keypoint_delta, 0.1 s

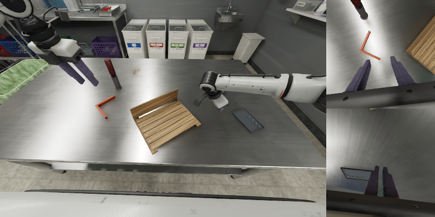R 318 470 389, 55 82 18, -29 -1 96, 11. L -316 283 377, 5 98 20, 98 -1 -20, 56. Base. Head 2 51. Camera 538, 0 78 63, 100 0 0

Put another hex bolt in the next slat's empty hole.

R530518478533471511532471511 L500500500 B500500500 E500500
